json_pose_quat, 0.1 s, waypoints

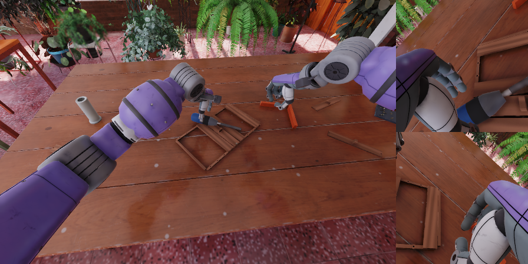R 571 -297 133, 0 0 -100, 98 21 0, 5, tips 17 33 107, 18 61 108, 7 44 74, -10 40 66. L 617 -70 67, -1 -1 -100, -90 43 0, 50, tips 15 -14 125, 21 -79 125, 4 -80 125, -12 -79 121. Base. Head -5 50. Camera 182 -6 479, 64 -5 -77, -8 -100 0
{"right": {"position": [0.571, -0.297, 0.133], "rotation": [0.001, 0.628, 0.778, 0.001], "gripper": 0.005, "thumb": [0.017, 0.033, 0.107], "index": [0.018, 0.061, 0.108], "middle": [0.007, 0.044, 0.074], "ring": [-0.010, 0.040, 0.066]}, "left": {"position": [0.617, -0.070, 0.067], "rotation": [0.006, 0.535, -0.845, 0.005], "gripper": 0.050, "thumb": [0.015, -0.014, 0.125], "index": [0.021, -0.079, 0.125], "middle": [0.004, -0.080, 0.125], "ring": [-0.012, -0.079, 0.121]}, "base": [0.000, 0.000, 0.000], "head": [-0.084, 0.873]}

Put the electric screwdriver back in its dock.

{"left": {"position": [0.619, -0.070, 0.057], "rotation": [0.006, 0.532, -0.847, 0.005], "gripper": 0.049, "index": [0.021, -0.079, 0.126], "ring": [-0.012, -0.080, 0.121]}, "head": [-0.086, 0.872]}
